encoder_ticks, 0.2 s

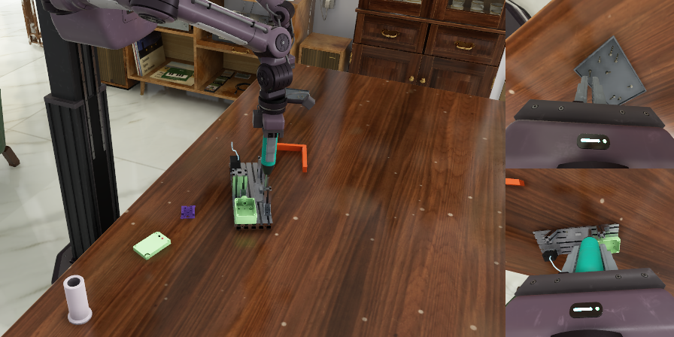R joints 100 17 -124 75 -62 17 -57, 561 -123 177, 0 -1 -100, 43 -90 0, 36. L joints 58 78 -95 75 -53 2 53, 369 557 40, 0 1 -100, 57 82 1, 8. Torso joints 802. Base. Camera 901 -1229 873, -27 79 -54, 93 35 4
3186,2245,633,2903,1346,2242,1402,36,2704,2935,966,2899,1450,2076,2656,8,802,0,0,2048

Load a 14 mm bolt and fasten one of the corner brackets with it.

3183,2246,632,2903,1349,2238,1402,26,2704,2934,966,2898,1449,2076,2656,9,802,0,0,2048
